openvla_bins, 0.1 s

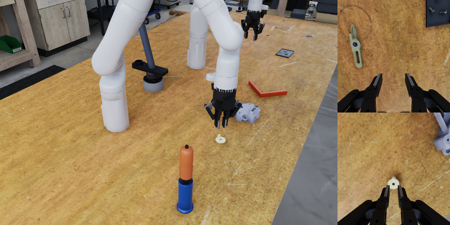R 186 31 1038, 0 83 55, 98 -12 17, 18. L 467 -437 1661, 2 83 55, 71 38 -60, 50. Camera 692, -1 -83 -56

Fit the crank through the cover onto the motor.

128 128 128 128 128 128 54 123 120 141 128 128 128 150
